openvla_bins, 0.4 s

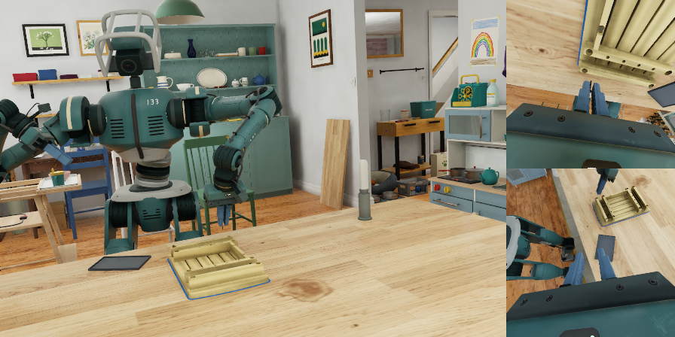R -533 -23 1284, 75 63 19, 20 6 -98, 26. L -87 151 1301, -9 86 50, -93 11 -35, 6. Base. Camera 447, -8 -98 -16

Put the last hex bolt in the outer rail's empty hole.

128 128 128 128 128 128 60 139 139 130 134 127 127 0 128 128 128
